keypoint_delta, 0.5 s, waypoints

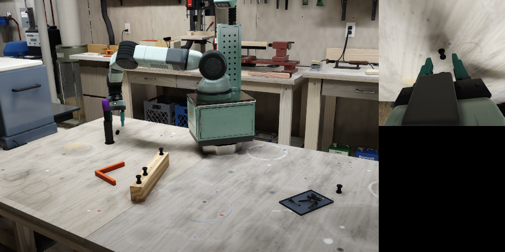R -394 576 1847, 1 97 -23, 100 0 3, 50. Camera 627, -1 31 95, 100 3 0

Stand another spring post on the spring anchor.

R501534498511499499491499500
